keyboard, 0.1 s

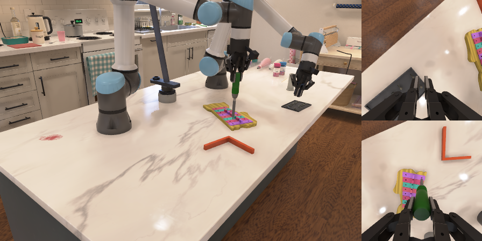R 231 284 1131, 0 100 1, -84 0 -54, 29. L 595 418 1352, -30 89 -35, -94 -33 -5, 11. Camera 516, 0 39 92, 100 -1 0

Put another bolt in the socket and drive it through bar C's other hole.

R> a1 f3 x29 L> d6 w4 i3 q3
